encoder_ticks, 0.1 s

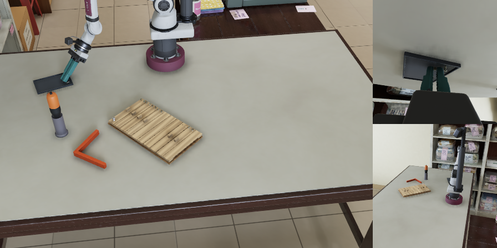R joints 90 48 128 131 49 -9, 96 -433 18, 40 -58 -71, 83 57 0, 6. Camera 1654 -99 1130, -73 8 -67, 12 99 -1
3073,2598,3502,3533,2600,1940,6

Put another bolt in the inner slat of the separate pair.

3073,2594,3502,3534,2597,1943,0
